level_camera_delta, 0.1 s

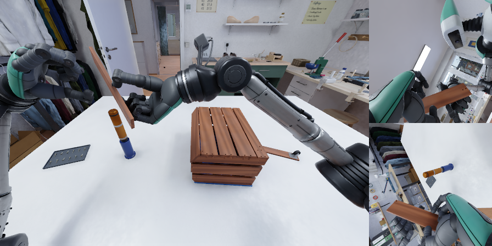R -141 95 229, -95 -22 -22, -29 86 41, 19, tips 17 23 107, 17 70 108, 6 45 63, -10 43 56, -22 42 51. L -178 78 234, 94 24 25, -32 87 38, 27, tips 16 -18 106, 16 -76 108, 7 -43 74, -10 -40 66, -21 -39 60. Base. Head 0 23. Camera 1217, 0 59 80, 100 0 0

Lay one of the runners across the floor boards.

R500500500500500500486t500504499i501494498m500500501r500500500l501500500 L506499505500500500500t500500500i500500500m500500500r500500499l500500500 B500500500
